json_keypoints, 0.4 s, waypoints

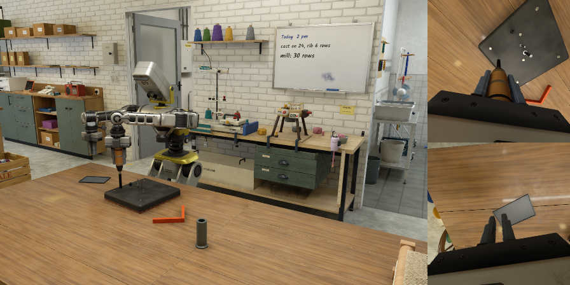R 372 -241 142, 0 0 -100, -17 98 0, 14. L 549 172 201, 0 -1 -100, -55 83 -1, 35. Base. Camera 1606 1366 666, -82 -52 -24, -54 84 0
{"right": {"points": [372.0, -240.5, 262.0, 375.2, -257.2, 142.0, 369.3, -223.9, 142.0]}, "left": {"points": [548.7, 172.8, 321.2, 533.7, 195.1, 201.0, 564.4, 149.2, 201.3]}, "base": [0.0, 0.0, 0.000]}

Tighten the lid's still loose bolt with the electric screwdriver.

{"right": {"points": [371.6, -240.6, 261.9, 374.8, -257.2, 141.9, 368.9, -224.0, 141.9]}, "left": {"points": [557.1, 266.0, 322.3, 544.9, 284.2, 202.2, 570.1, 246.5, 202.4]}}
